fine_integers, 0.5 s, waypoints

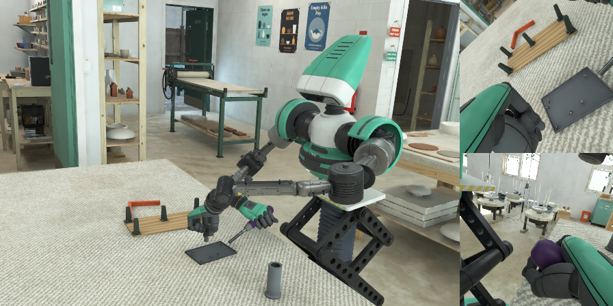R 270 -20 38, -54 27 -80, -8 93 36, 0, tips 35 62 103, 20 35 71, 5 36 68, -9 32 63, -22 32 60. L 583 68 93, 0 0 -100, -15 99 0, 0, tips 21 -44 81, 17 -47 124, 6 -43 74, -10 -40 66, -22 -39 60. Base. Camera 1120 1154 686, -47 -84 -25, -88 48 5
26991,-1969,3764,2369,-25490,-4535,0,3546,6246,10341,1964,3530,7142,550,3619,6828,-916,3249,6295,-2199,3151,5995,58304,6804,9293,2429,-31322,-75,0,2061,-4391,8054,1737,-4672,12417,570,-4350,7393,-956,-3986,6598,-2218,-3924,5979,0,0,0

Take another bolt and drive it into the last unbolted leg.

35829,6113,8698,-875,-22235,-8835,0,3425,6494,10222,2164,4525,5538,638,4518,5726,-1038,4351,5404,-2199,4151,4795,58288,6803,9303,2422,-31329,-67,0,2058,-4401,8060,1693,-4829,12496,568,-4350,7402,-958,-3985,6607,-2218,-3919,5981,2,0,0
